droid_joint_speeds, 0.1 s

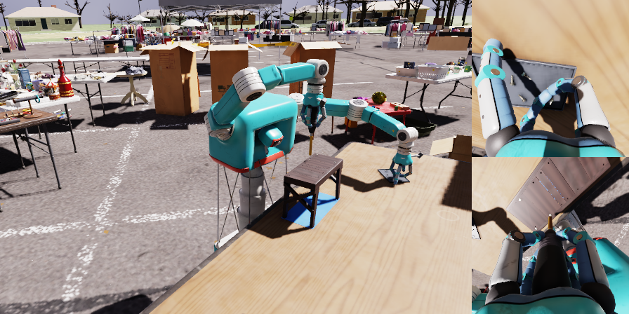R joints 129 44 -82 94 -52 93 67, 379 -55 345, 0 -1 -100, -98 -17 0, 28, tips 0 -20 122, 20 0 123, 0 21 122, -20 0 122. L joints 76 55 -79 56 -85 77 25, 592 409 15, 0 0 -100, 99 15 0, 0, tips 0 5 110, 85 0 117, 0 -6 110, -86 0 117. Torso joints 345. Base. Camera 1070 -1144 722, -67 64 -38, 70 71 -2

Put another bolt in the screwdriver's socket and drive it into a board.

[0.00, 0.00, 0.00, 0.00, 0.00, 0.00, 0.00, 0.90, 0.000, 0.000, 0.000, 0.000, 0.000, 0.000, 0.000, 0.000, 0.000, 0.000, 0.000, 0.000, 0.02, 0.01, 0.00, 0.03, 0.00, 0.02, 0.02, 1.00, 0.000, -0.011, 0.001, -0.023, 0.000, 0.002, 0.000, 0.010, 0.002, 0.012, 0.000, -0.003, 0.000, 0.000, 0.000, 0.00]
